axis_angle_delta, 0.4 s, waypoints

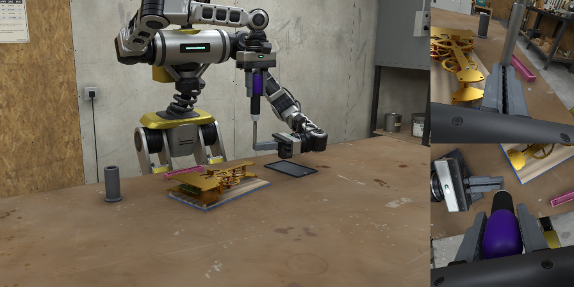R 458 35 259, 1 0 -100, -1 -100 0, 35. L 457 45 91, -17 -99 0, -99 17 0, 3. Base. Camera 1575 -684 450, -86 45 -25, 46 89 -1

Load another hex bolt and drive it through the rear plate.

right position: 0.1 -0.4 -0.3; rotation: 0.61 -0.38 0.70 0.1; gripper: 0.0
left position: 0.0 -0.1 0.2; rotation: -0.85 -0.43 0.32 0.3; gripper: 0.5
base: 0.0 0.0 0.0
